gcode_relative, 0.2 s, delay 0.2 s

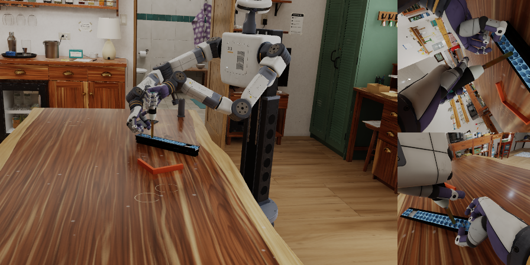R 694 19 59, -23 67 -70, 95 33 0, 21, tips 17 22 106, 17 72 108, 6 43 74, -10 40 66, -22 39 59. L 718 92 178, 58 71 -40, -74 66 11, 0, tips 66 -96 78, 21 -32 81, 5 -27 67, -11 -26 59, -27 -27 55. Base. Camera 1687 1488 574, -64 -72 -28, -76 65 5

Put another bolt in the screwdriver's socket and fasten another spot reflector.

T1 G91 G1 X8.8 Y-13.4 Z9.0 A0.0 B0.0 C0.0 S21.3
T2 G91 G1 X-1.0 Y1.3 Z1.9 A-0.8 B-0.4 C0.0 S0.0
